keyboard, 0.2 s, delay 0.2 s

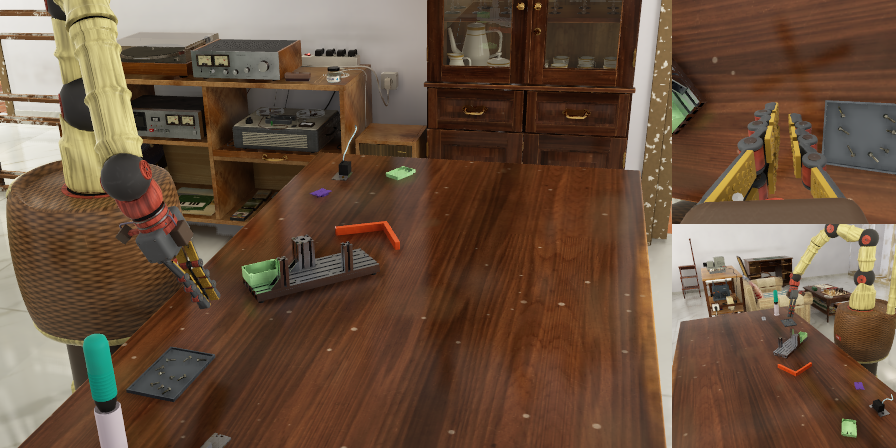R -277 701 1332, 35 92 16, -25 26 -93, 10. Base. Camera 809, -2 39 92, 100 4 0

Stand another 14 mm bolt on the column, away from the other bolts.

> a14 f5 s23 k5 q13 j4 z2
